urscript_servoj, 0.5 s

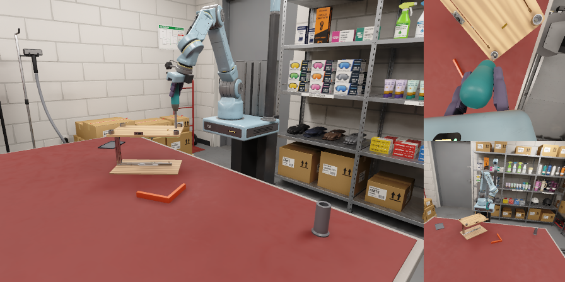R joints -16 28 12 97 -50 73 -87, 546 153 349, 11 -33 -94, -94 -33 0, 34. Torso joints 589. Base. Camera 1227 1086 450, -66 -70 -26, -73 68 1
servoj([-0.2846, 0.4932, 0.2134, 1.6890, -0.8711, 1.2719, -1.5161])
rq_move(135)
set_torso([0.589])
set_base([0.000, 0.000, 0.0000])

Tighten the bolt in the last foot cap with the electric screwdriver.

servoj([-0.3221, 0.4395, 0.1988, 1.8114, -0.9098, 1.1437, -1.3456])
rq_move(255)
